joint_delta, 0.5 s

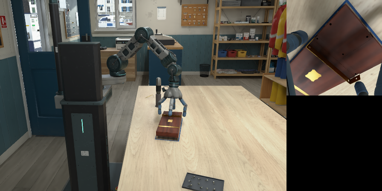R joints 73 35 39 103 15 36 -19, -86 -518 824, -20 5 -98, -14 -99 -2, 128, tips 0 -73 157, 124 0 138, 0 74 157, -124 0 138. Torso joints 588. Base. Camera -1498 -456 1374, 95 8 -30, 8 -100 -1

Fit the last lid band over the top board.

R499504500509500483495499t500500500i500500500m500501500r501500500
